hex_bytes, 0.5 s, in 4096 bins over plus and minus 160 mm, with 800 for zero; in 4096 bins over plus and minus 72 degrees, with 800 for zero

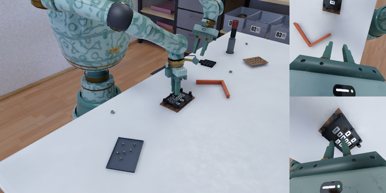R 136 641 1009, 4 100 -7, 36 -8 -93, 23. L 258 546 1204, -28 90 -32, -75 0 67, 32. Base. Camera 1446, 0 55 83, 100 0 0

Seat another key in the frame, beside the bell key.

8037FA8407FB7F67ECC95800800800800800800B58800800800
